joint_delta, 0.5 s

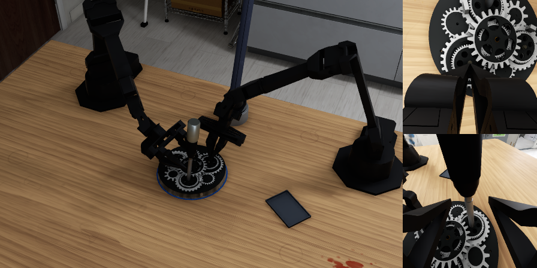R joints 49 19 111 107 27 56, 345 0 109, 17 87 -46, 98 -18 2, 56. L joints 75 22 99 -26 47 -90, 244 27 43, 37 -16 -92, -4 -99 15, 0. Camera 1323 502 1231, -66 -31 -68, -41 91 -1

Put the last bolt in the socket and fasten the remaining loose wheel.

R476503485571621422500
